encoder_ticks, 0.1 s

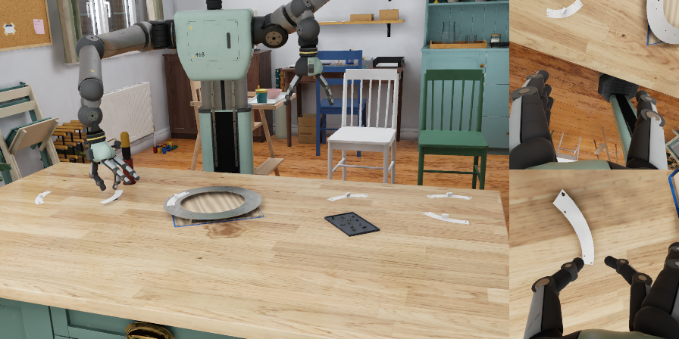R joints 87 34 -115 60 -57 17 52, 656 -294 65, 6 16 -98, 35 92 17, 31, tips 0 -25 145, 23 102 129, 0 24 147, -23 102 129. L joints -29 131 25 117 -63 25 -127, 460 363 295, 0 0 -100, 0 -100 0, 126, tips 0 76 145, 23 -74 147, 0 -74 147, -23 -74 147. Torso joints 753. Base. Camera 2376 333 622, -96 -8 -28, -7 100 -4
3043,2430,735,2734,1397,2245,2641,31,0,-25,145,23,102,129,0,24,147,-23,102,129,1714,3536,2330,3379,1332,2338,597,126,0,76,145,23,-74,147,0,-74,147,-23,-74,147,753,0,0,2048

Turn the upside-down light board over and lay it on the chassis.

3042,2435,737,2732,1396,2248,2642,31,0,-25,145,23,103,129,0,23,147,-23,103,129,1714,3536,2330,3379,1332,2338,597,126,0,76,145,23,-74,147,0,-74,147,-23,-74,147,753,0,0,2048
